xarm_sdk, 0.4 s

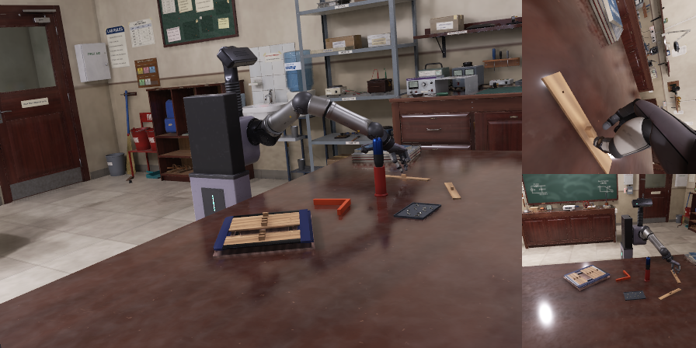R 185 -714 38, -4 -34 -94, 98 -20 3, 7, tips 12 25 105, 13 54 105, 5 36 63, -8 34 56. Base. Camera -1837 -1605 526, 77 61 -20, 60 -79 -11
arm.set_servo_cartesian([184.7, -713.5, 38.4, 178.4, 20.3, 77.9])
arm.set_gripper_position(76)
arm.move_thumb(12.0, 25.3, 104.8)
arm.move_index(12.7, 53.6, 105.2)
arm.move_middle(5.2, 36.4, 62.5)
arm.move_ring(-8.1, 33.6, 55.6)
base.move(0.0, 0.0, 0.0)

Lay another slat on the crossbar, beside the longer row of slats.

arm.set_servo_cartesian([185.6, -713.8, 18.0, 178.4, 20.4, 77.9])
arm.set_gripper_position(74)
arm.move_thumb(12.2, 25.2, 104.7)
arm.move_index(12.3, 54.0, 105.2)
arm.move_middle(5.1, 36.5, 62.2)
arm.move_ring(-8.2, 33.6, 56.0)
base.move(0.2, 0.2, 0.0)
